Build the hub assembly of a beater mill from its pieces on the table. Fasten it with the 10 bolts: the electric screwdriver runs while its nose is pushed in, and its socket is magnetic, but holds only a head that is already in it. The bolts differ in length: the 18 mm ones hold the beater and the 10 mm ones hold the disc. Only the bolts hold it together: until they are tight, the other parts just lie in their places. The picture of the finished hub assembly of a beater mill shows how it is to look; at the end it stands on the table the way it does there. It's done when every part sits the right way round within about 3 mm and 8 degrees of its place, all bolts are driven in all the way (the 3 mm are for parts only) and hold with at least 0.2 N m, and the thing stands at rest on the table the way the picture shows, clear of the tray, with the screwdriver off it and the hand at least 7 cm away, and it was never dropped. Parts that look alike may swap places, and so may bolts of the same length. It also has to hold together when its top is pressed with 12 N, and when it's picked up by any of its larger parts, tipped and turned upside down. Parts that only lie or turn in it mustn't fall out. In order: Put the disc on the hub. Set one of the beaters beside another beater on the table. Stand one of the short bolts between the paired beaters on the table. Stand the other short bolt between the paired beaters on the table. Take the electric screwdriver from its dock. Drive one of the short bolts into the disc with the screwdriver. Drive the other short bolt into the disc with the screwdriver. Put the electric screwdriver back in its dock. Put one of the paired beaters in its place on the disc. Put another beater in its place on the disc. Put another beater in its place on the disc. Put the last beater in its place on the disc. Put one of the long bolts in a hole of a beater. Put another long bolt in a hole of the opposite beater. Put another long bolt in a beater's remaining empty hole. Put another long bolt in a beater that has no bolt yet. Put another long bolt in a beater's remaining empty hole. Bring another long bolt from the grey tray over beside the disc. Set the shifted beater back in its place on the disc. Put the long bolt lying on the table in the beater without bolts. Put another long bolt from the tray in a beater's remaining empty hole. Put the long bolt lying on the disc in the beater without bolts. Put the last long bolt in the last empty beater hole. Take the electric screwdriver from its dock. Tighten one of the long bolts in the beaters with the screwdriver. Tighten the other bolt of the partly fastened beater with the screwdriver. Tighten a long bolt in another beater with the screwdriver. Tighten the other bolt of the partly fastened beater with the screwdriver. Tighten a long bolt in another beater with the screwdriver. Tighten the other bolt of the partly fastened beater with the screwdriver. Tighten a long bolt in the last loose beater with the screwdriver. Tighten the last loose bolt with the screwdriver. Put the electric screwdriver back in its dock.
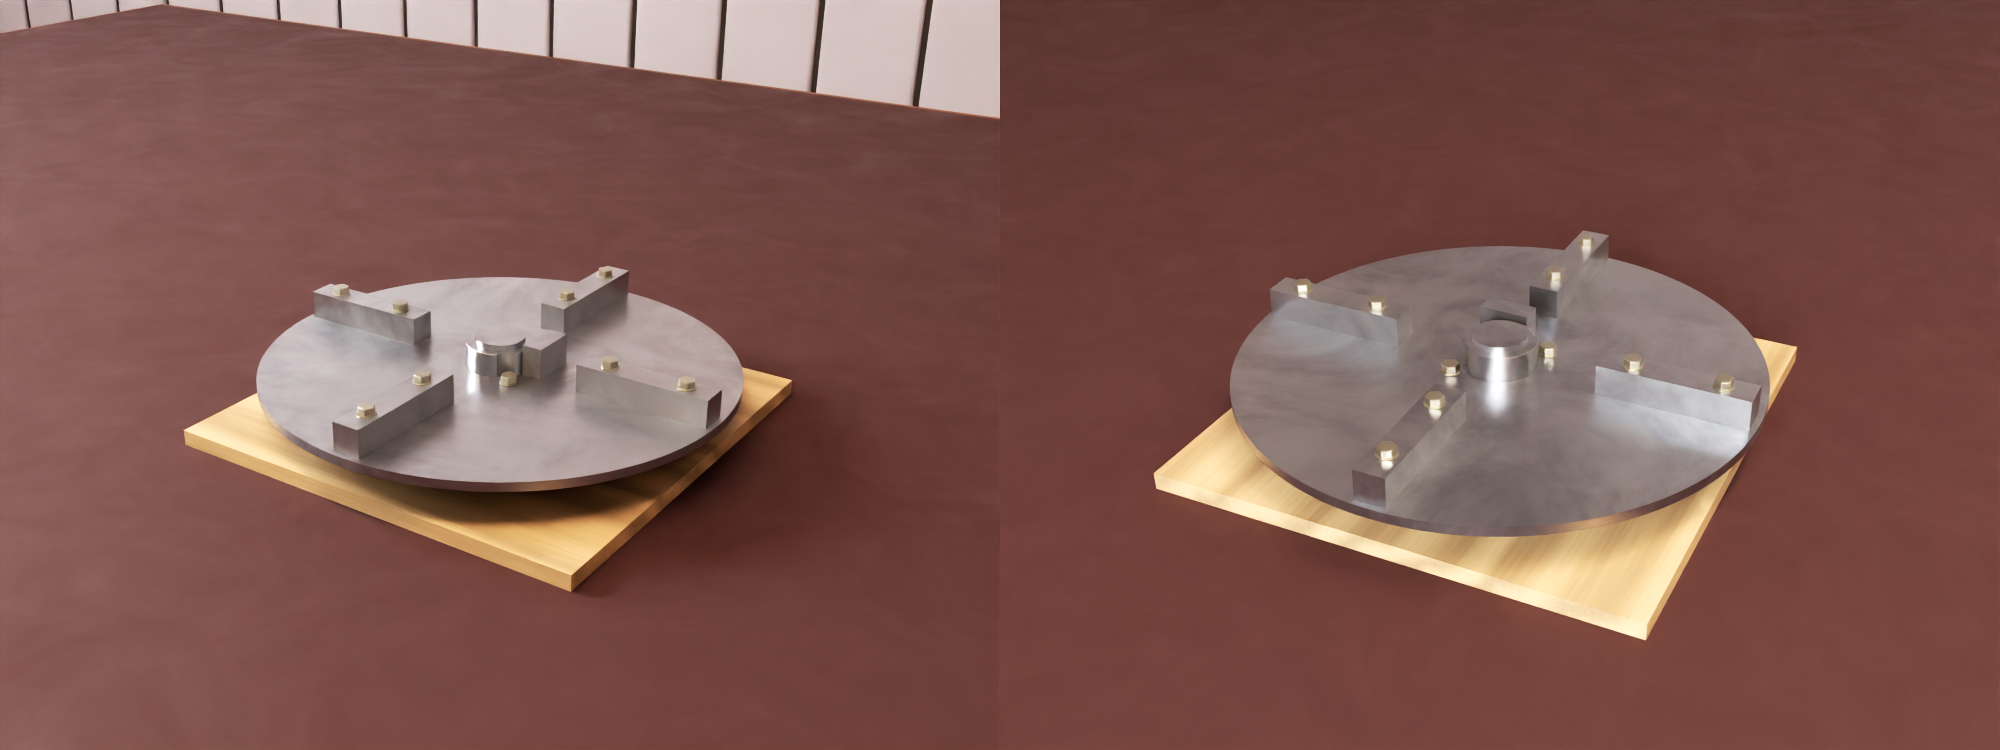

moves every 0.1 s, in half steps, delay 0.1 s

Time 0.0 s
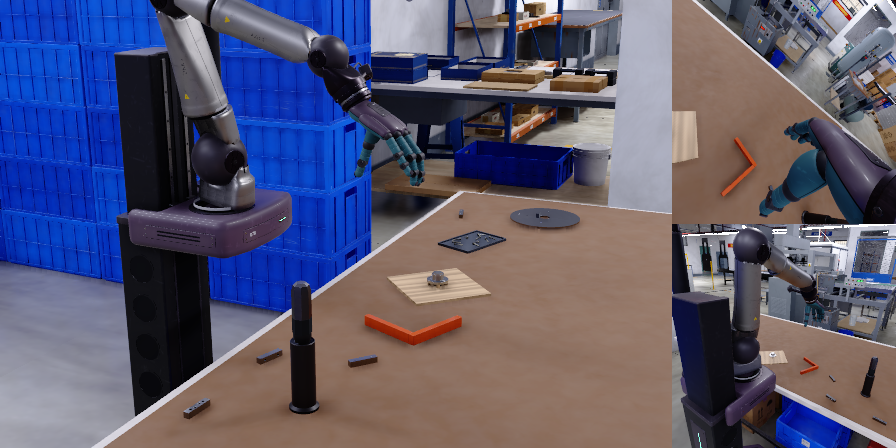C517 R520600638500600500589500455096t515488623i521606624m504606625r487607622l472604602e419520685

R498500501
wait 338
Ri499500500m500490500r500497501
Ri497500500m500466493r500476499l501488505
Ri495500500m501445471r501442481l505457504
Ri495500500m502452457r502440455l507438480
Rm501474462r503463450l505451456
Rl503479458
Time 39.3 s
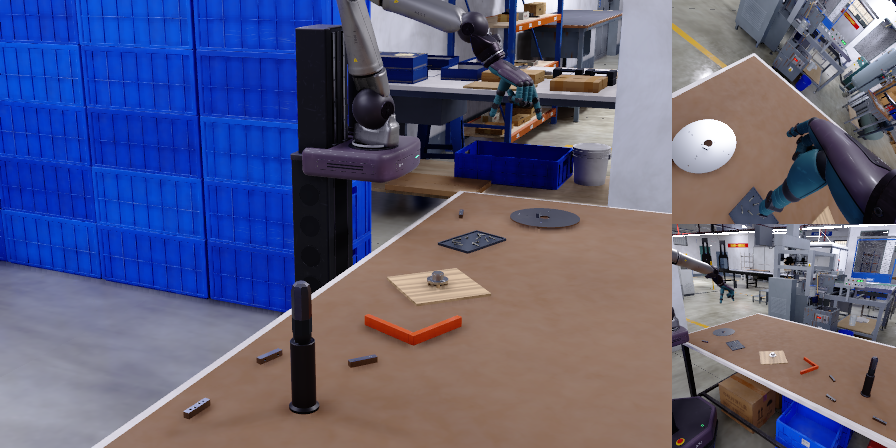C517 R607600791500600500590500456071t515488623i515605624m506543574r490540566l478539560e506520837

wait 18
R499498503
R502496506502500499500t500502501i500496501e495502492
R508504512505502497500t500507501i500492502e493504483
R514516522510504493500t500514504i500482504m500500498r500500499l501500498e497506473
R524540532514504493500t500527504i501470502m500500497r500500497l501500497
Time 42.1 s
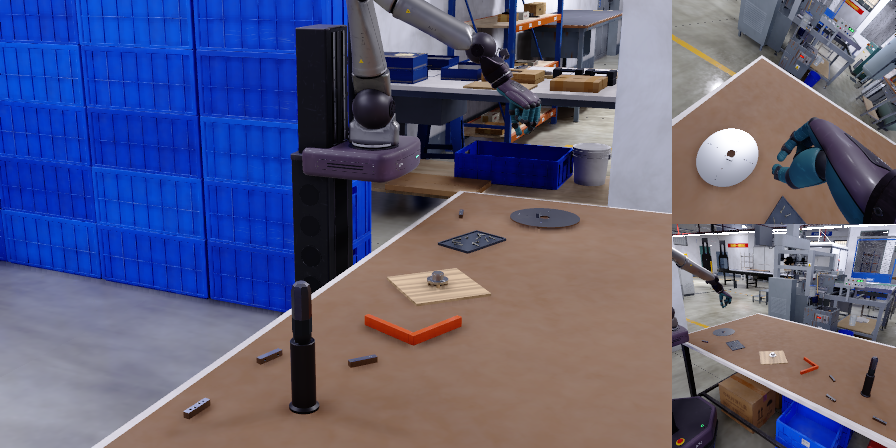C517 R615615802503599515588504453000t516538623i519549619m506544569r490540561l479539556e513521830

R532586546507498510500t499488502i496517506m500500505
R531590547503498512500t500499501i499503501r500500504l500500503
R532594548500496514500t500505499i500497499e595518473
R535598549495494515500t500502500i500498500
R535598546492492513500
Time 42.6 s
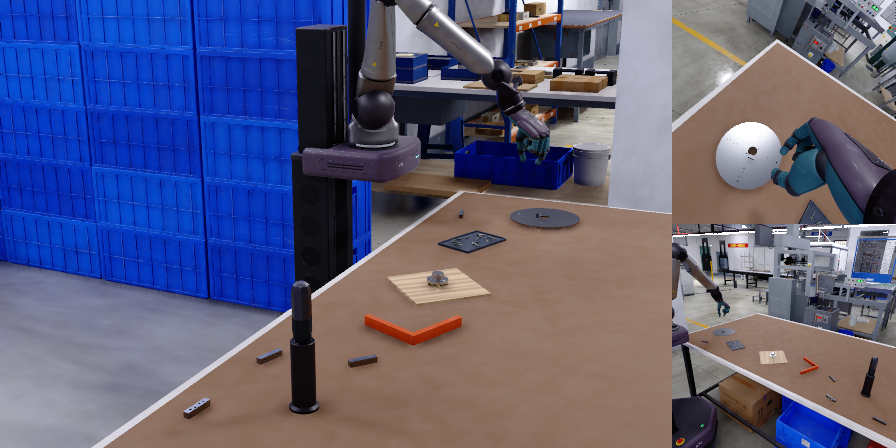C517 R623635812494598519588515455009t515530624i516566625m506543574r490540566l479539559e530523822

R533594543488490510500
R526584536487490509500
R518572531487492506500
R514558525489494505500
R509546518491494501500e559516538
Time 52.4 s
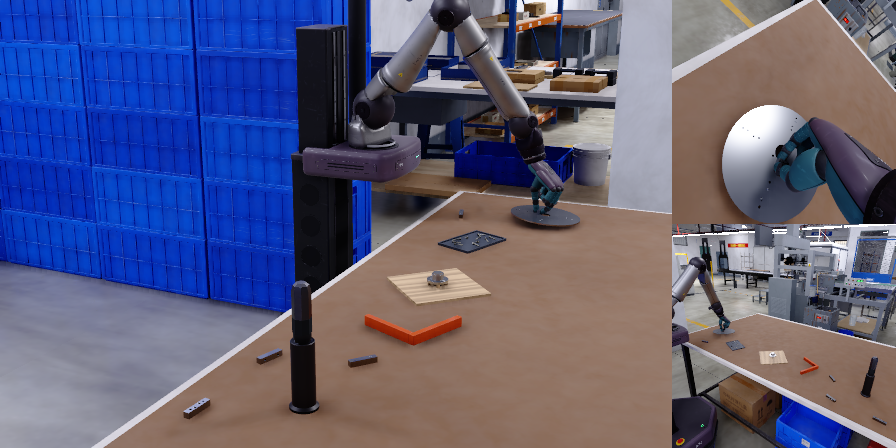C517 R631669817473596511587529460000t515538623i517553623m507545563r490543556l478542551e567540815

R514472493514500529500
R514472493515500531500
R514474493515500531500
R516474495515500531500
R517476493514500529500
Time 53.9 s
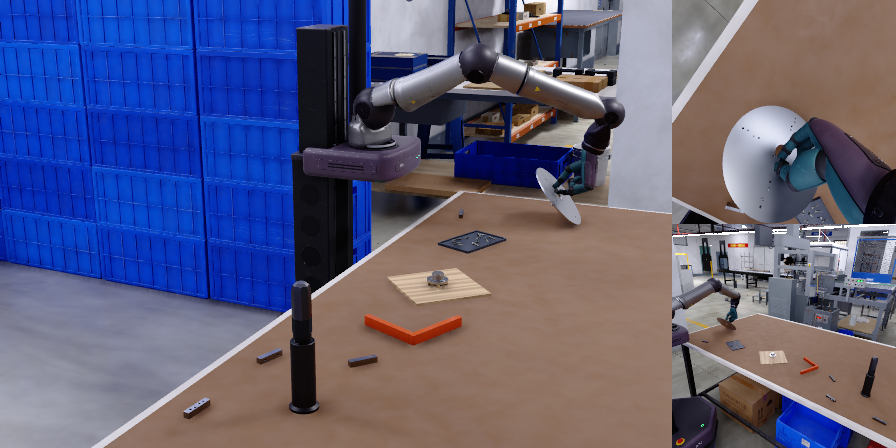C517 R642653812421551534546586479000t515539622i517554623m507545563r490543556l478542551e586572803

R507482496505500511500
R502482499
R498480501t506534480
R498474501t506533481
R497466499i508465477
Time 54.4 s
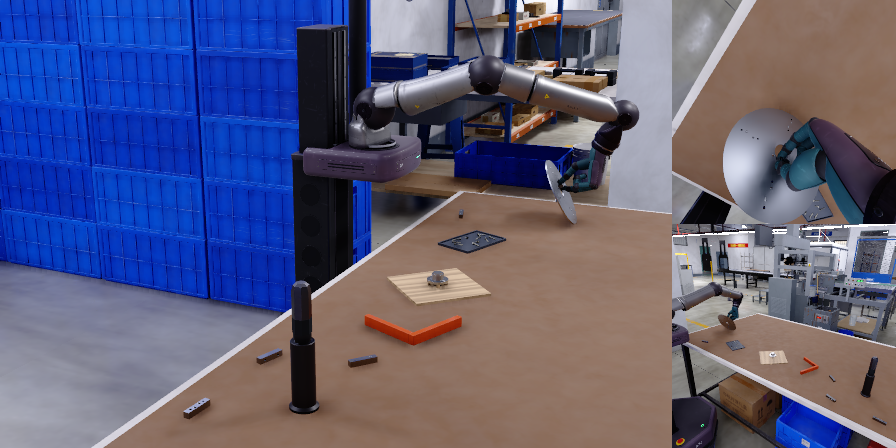C517 R644650812417543536539590482000t515541622i517556624m507545563r490543556l478542551e590577805

R499456498
R499452498
R499452498
R497460499
R497470499t506532482
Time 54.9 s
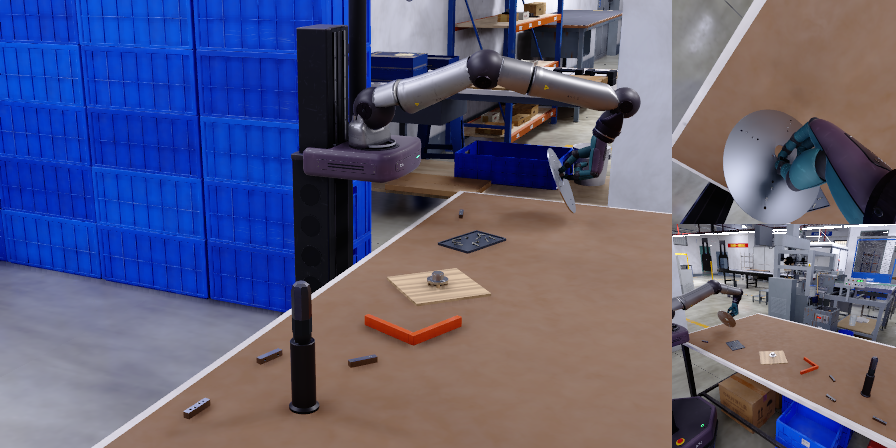C517 R644641812417543536539590482000t515541622i516556624m507545563r490543556l478542551e589574807

hold
R498490501
hold
hold
hold
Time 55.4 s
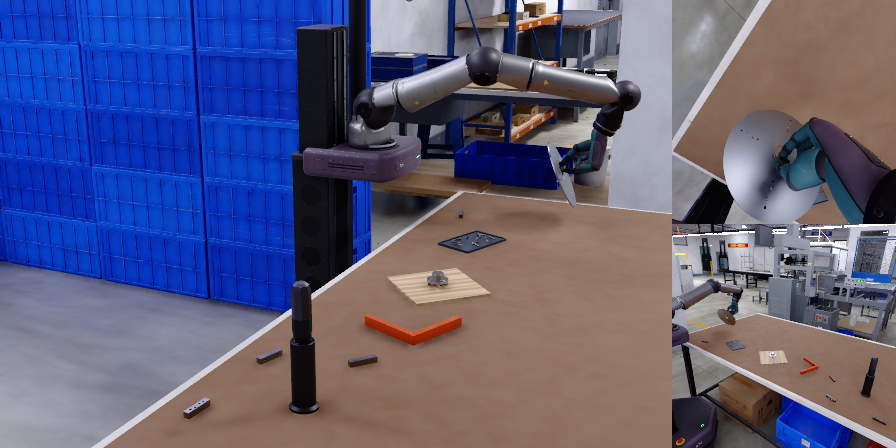C517 R644638812417543536539591482000t515541622i516556624m507545563r490543556l478542551e589572807

hold
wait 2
Rt505531482
hold
Ri508464476
hold
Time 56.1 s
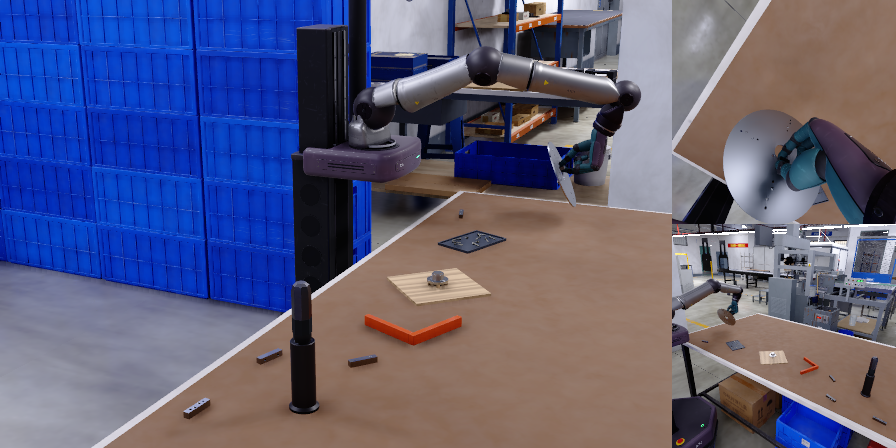C517 R644638812417542536539591482000t515541622i516556624m507545563r490543556l478542551e589572807

hold
hold
Rt506531483
hold
hold
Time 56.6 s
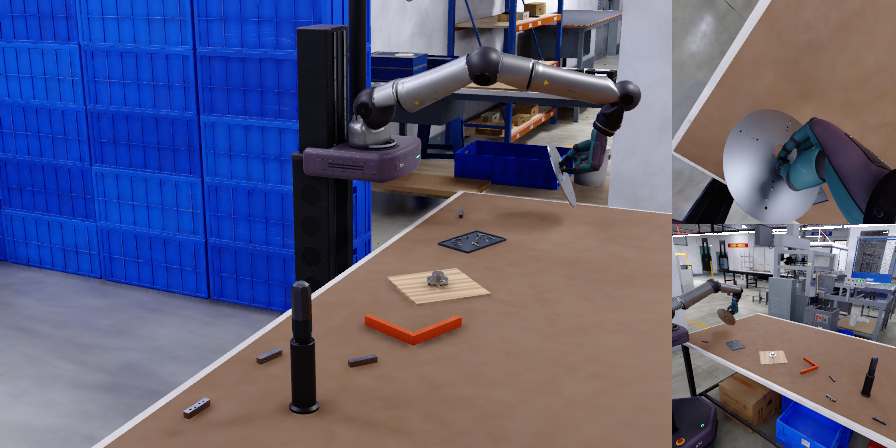C517 R644638812417542536539591482000t515541622i517556624m507545563r490543556l478542551e589572807

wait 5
Ri508463475
hold
hold
hold
Rt506530483
hold
hold
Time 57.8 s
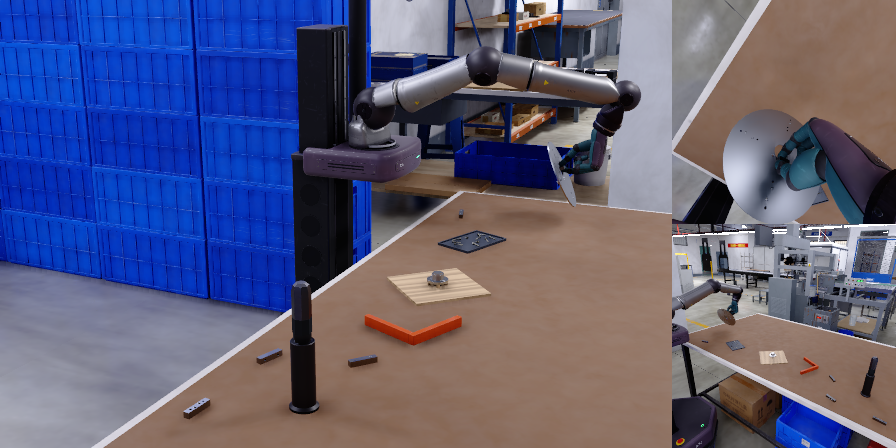C517 R644638812417542536539591482000t515541622i517556624m507545563r490543556l478542551e589572807

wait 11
Ri508463474
hold
Rt505530484
Ri508463475
hold
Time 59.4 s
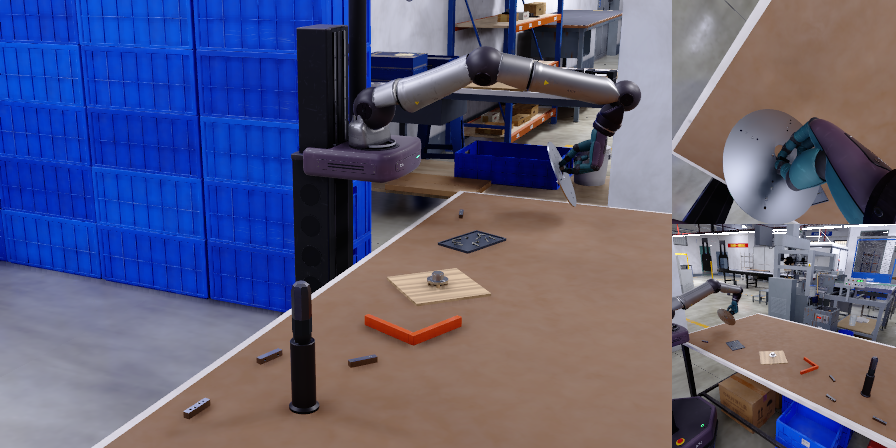C517 R644638812417542536539591482000t515541622i517556624m507545563r490543556l478542551e589572807

Ri509463474
hold
hold
Ri509463474
hold
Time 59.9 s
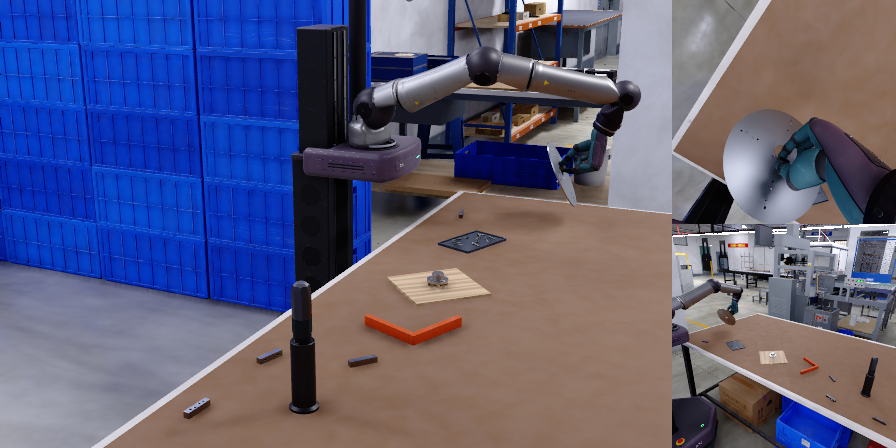C517 R644638812417542536539591482000t515541622i516556624m507545563r490543556l478542551e589572807

hold
hold
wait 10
Rt506529484
hold
hold
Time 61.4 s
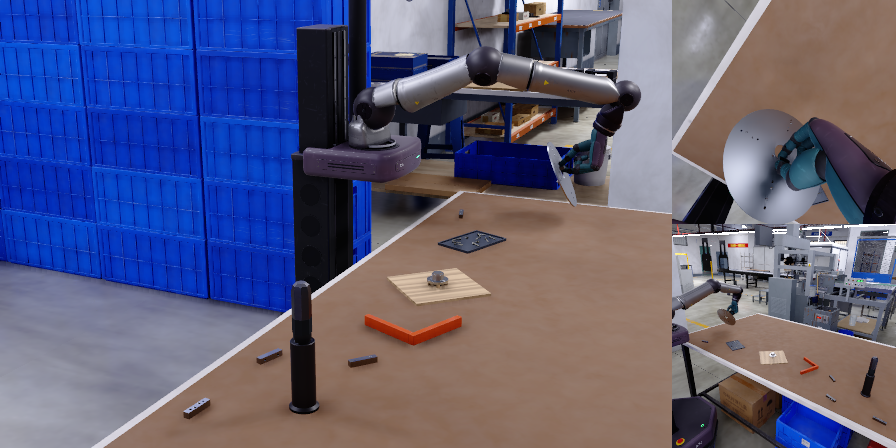C517 R644638812417542536539591482000t515541622i516556624m507545563r490543556l478542551e589572807

hold
hold
B500497500
Ri509462473 B500486499
B500471498
B501460498
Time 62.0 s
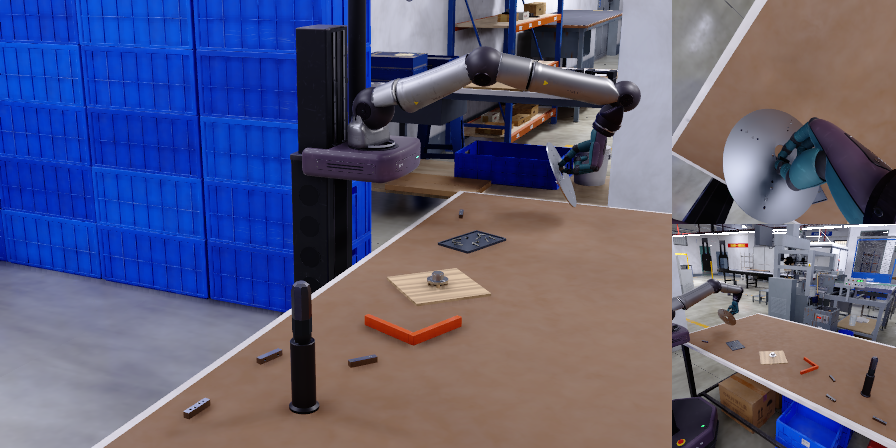C517 R643638809417542536538591482000t516541622i516556624m507545563r490543556l478542551e588572805

Rt505529484 B501460498
B501470498
B500487499
hold
hold
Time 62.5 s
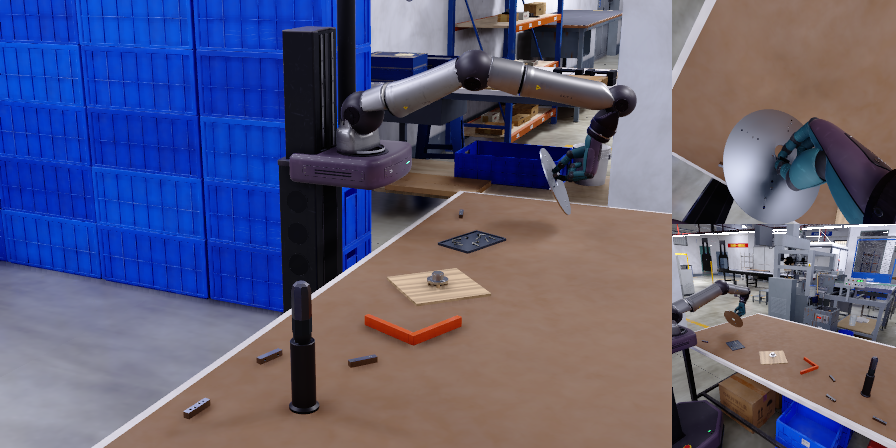C517 R635638793417542537539591482000t515541622i516556624m507545563r490543556l478542551e580572789

hold
hold
hold
hold
Rt505529485
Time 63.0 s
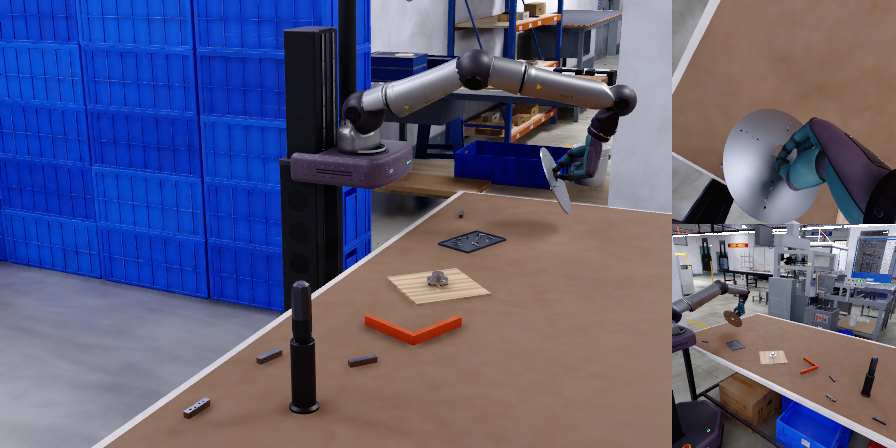C517 R636638794417542537538591482000t515541622i516556624m507545563r490543556l478542551e581572790

hold
hold
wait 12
Ri509462472
hold
hold
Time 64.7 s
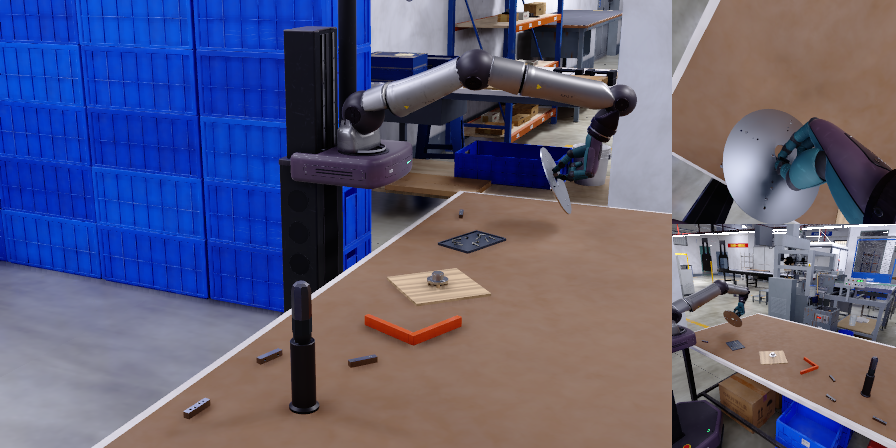C517 R636638794417542537538591482000t515540622i516556624m507545563r490543556l478542551e581572790

hold
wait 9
R493492497500502500500
R487484492500504500500
R473476482500512500500
R457472471500520500500
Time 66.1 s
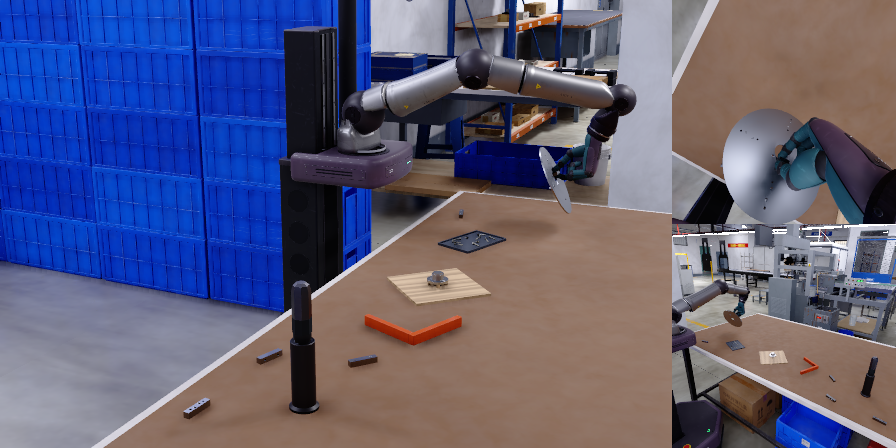C517 R635637794418542538538591482000t515540622i516556624m507545563r490543556l478542551e580571789

R442474464500530500500
R432478459500538500500
R428482457500542500500
R424482455500544500500
R421484454500544500500
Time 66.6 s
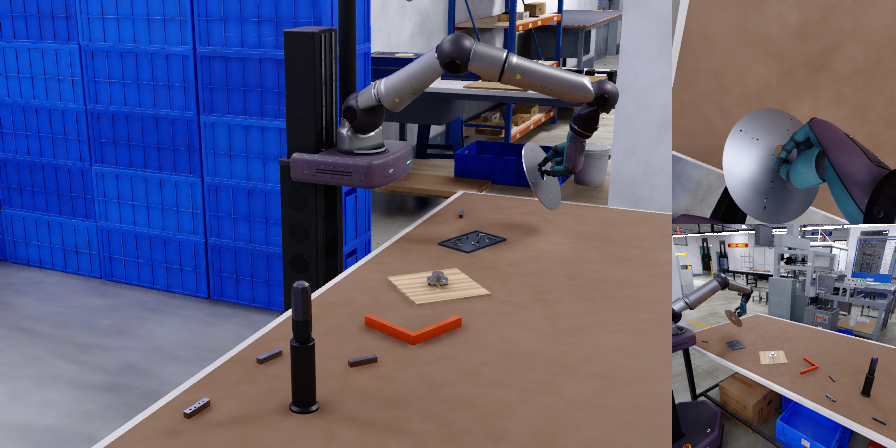C517 R624633787428542555533591473000t515540622i517555624m507545563r490543556l478542551e566561782

R418486453500544500500e409454472
R418490453500544500500
R420492452500544500500
R422494451500544500500
R423494450500544500500
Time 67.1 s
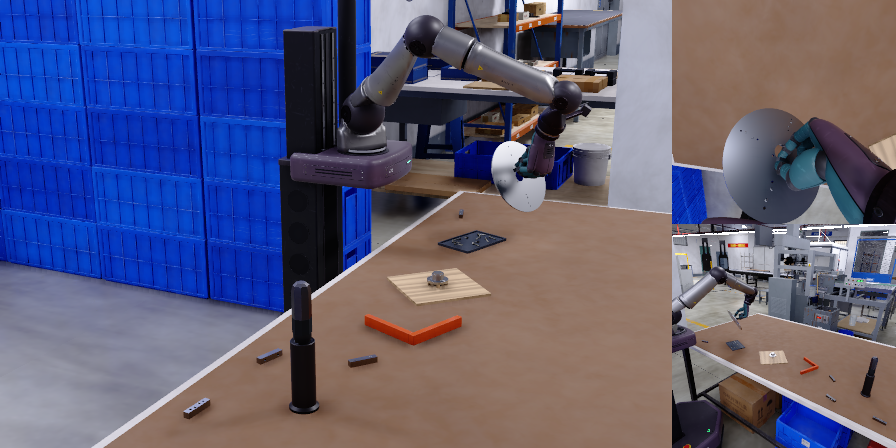C517 R607631778451542576522591464000t515540622i517555624m507545563r490543556l478542551e547550776

R427494448500544500500
R428494447500544500500
R431494447500544500500
R431492447500544500500e436482502
R430494446500544500500t506529485
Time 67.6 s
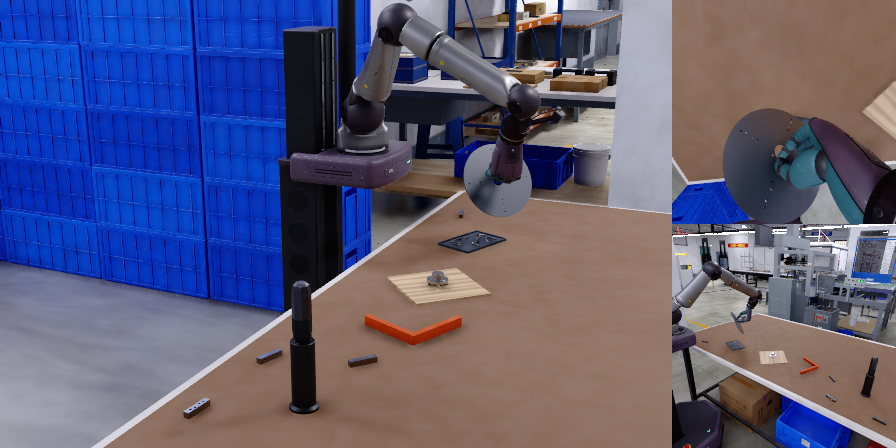C517 R592631767480542588508591459000t515540622i517555624m507545563r490543556l478542551e531543776

R429494444500544500500
R431496443498544501500
R434496441498544501500t505529485
R436496440500544500500
R437496438500544500500
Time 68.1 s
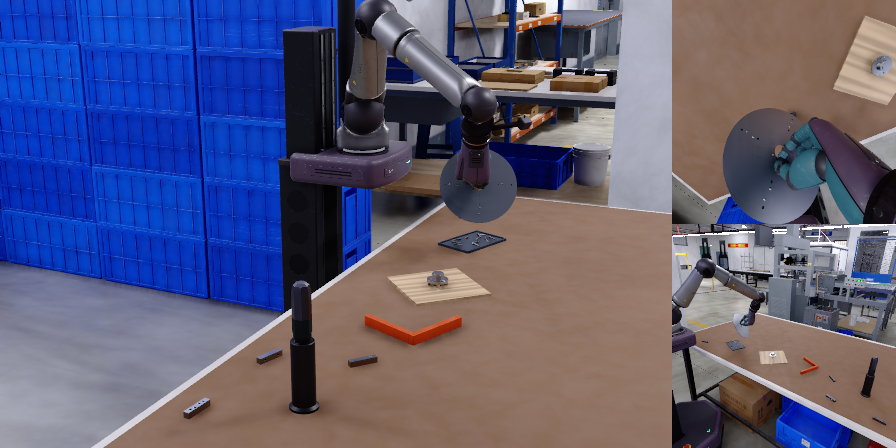C517 R578630754511543590493590458000t516540623i517555623m507545563r490543556l478542551e519540777

R439496437500544500500
R442496435498544501500e460504498
R447498435497544499500
R450500435499544498500
R451502434500544500500
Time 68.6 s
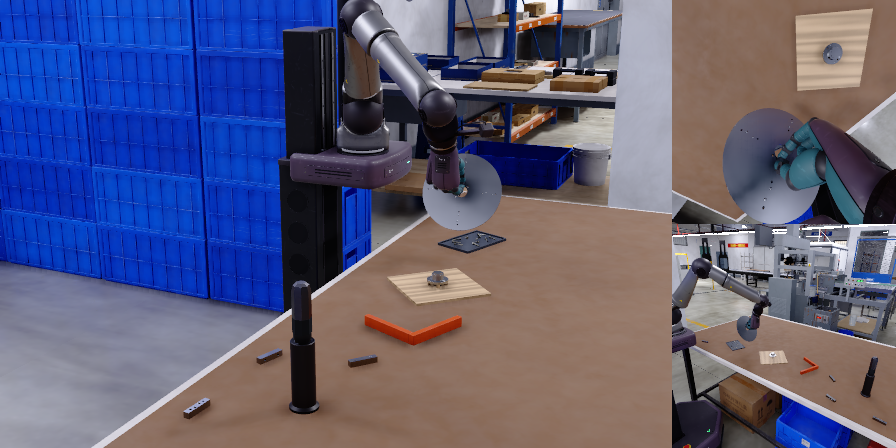C517 R566631739541543581480590462000t516540623i517555623m507545563r490543556l478542551e510540777

R450502432500544500500
R449500431498544501500
R449500431498544501500
R452502431500544500500
R454506427500544500500
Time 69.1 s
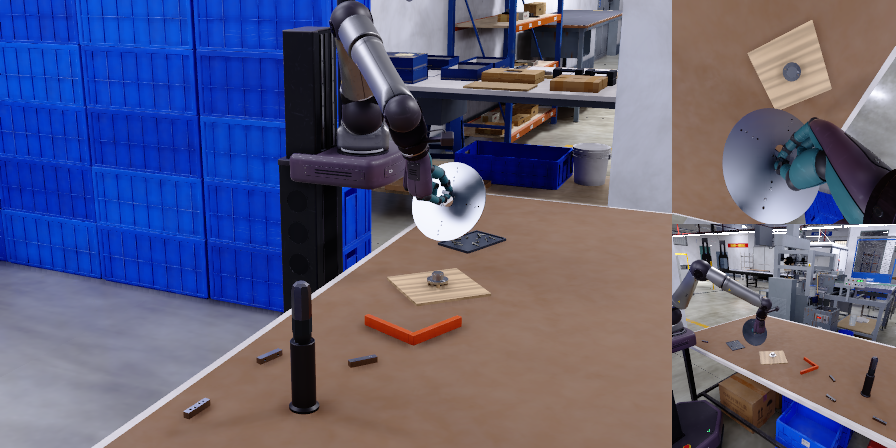C517 R556632723565543562468590471000t516540623i517555623m507545563r490543556l478542551e505543775

R456508426499544498500
R456508426497544499500
R460510433498542501500e480520484
R465508437498540501500
R473510448500534500500
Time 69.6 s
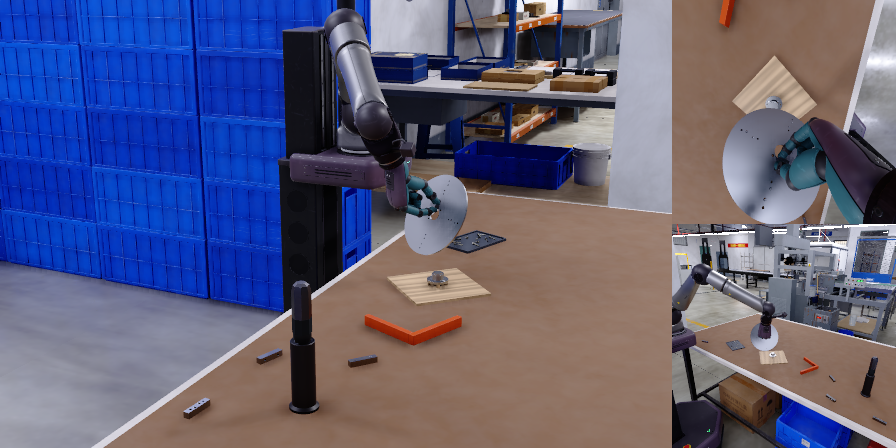C517 R547634705582543537460590483000t516540623i517555623m507545563r490543556l478542551e501547771

R475508459500528500500i509462472
R481510472500518500500
R484512479
R487512487498504501500
R491510494
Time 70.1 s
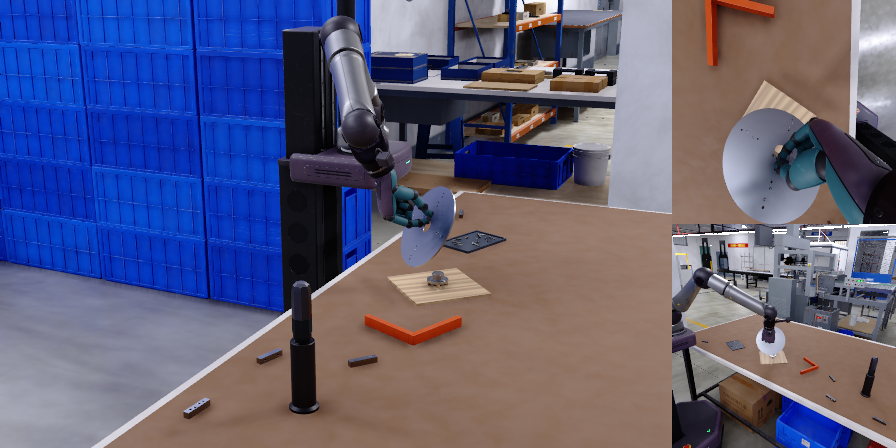C517 R542637695588543521458590491000t516540623i517555623m507545563r490543556l478542551e499551769

R494504499499502498500
hold
R497496502
hold
hold
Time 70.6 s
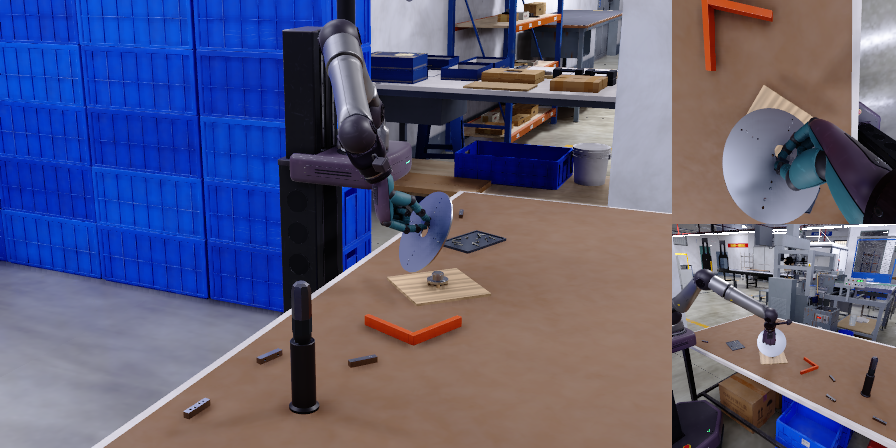C517 R541640694588543520458590491000t516540623i517555623m507545563r490543556l478542551e499552768

hold
hold
hold
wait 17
Rt504529485
hold
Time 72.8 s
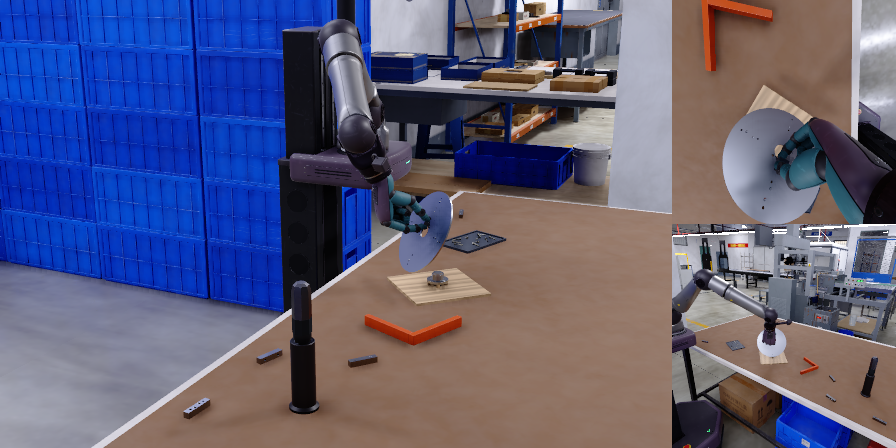C517 R541639694588543520458590491000t516540623i517555623m507545563r490543556l478542551e499552768

hold
hold
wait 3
R498500501t505529485
R498508497
R496520491
